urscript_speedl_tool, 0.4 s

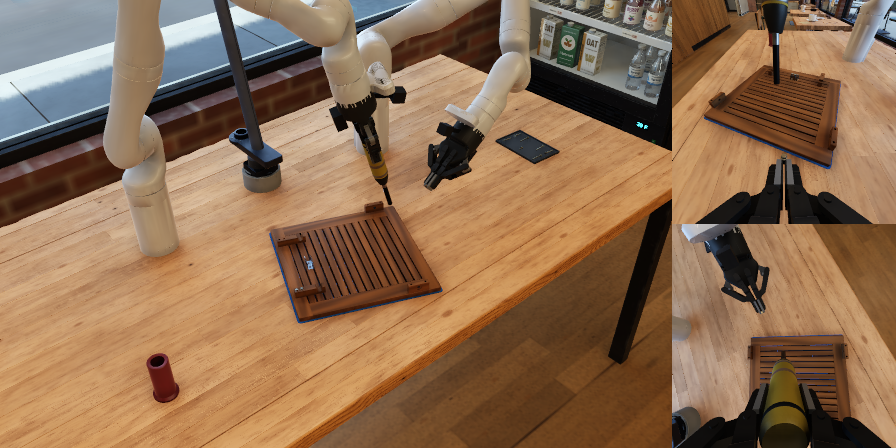R 44 727 1207, 25 95 18, 25 12 -96, 33. L 193 899 1339, -62 63 -47, -61 -2 79, 2. Camera 1770, -2 61 80, 100 4 0

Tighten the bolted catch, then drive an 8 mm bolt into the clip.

speedl(in_tool([0.142, -0.089, 0.052, 0.10, 0.22, 0.00]), a=5) # right
rq_move(186) # right
speedl(in_tool([0.000, 0.000, 0.000, 0.00, 0.00, 0.00]), a=5) # left
rq_move(255) # left
